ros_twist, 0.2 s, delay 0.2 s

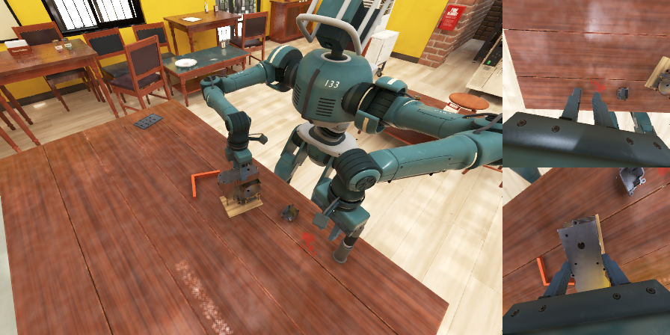R 445 -37 180, 0 0 -100, 27 96 0, 58. L 468 335 272, 0 0 -100, -19 -98 0, 24. Base. Camera 802 423 766, -48 -53 -70, -75 67 1

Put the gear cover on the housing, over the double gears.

right_twist: {linear: {x: 0.000, y: 0.000, z: 0.000}, angular: {x: 0.00, y: 0.00, z: 0.00}}
right_gripper: {position: 0.073}
left_twist: {linear: {x: -0.074, y: -0.120, z: -0.120}, angular: {x: 0.00, y: 0.00, z: 0.24}}
left_gripper: {position: 0.052}
cmd_vel: {linear: {x: 0.000, y: 0.000}, angular: {z: 0.00}}
